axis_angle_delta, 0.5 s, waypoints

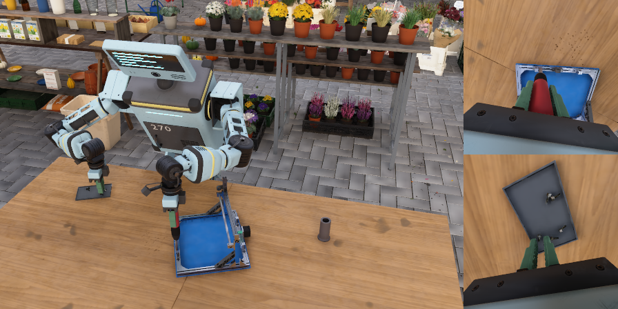R 383 -233 33, -1 -1 -100, -97 -25 1, 14. L 642 227 171, 5 1 -100, -96 -26 -5, 31. Base. Camera 1747 778 1190, -81 -25 -53, -28 96 -2

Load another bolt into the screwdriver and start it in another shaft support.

right position: 0.2 0.0 -0.9; rotation: 0.63 0.33 -0.70 0.7
left position: 0.0 0.0 -0.5; rotation: -0.70 0.70 -0.14 0.4; gripper: 0.0
